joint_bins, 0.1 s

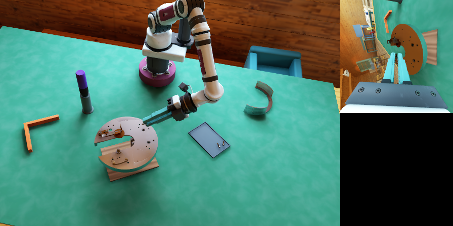R joints -35 41 97 -85 91 30, 420 46 179, 28 -81 -52, -3 54 -84, 8. Camera 1067 175 1042, -63 -6 -77, -18 98 7

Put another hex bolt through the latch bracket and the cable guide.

132 128 124 131 130 134 1
